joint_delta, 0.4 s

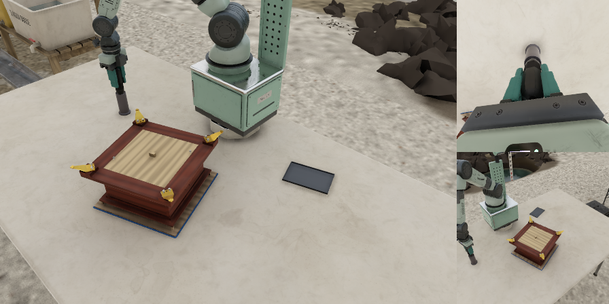R joints 60 39 5 117 -8 24 -153, 241 -379 900, 0 0 -100, -97 -25 0, 32. Camera 862 762 1583, -56 -52 -64, -68 73 0

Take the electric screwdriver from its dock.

R511454514498505549496468
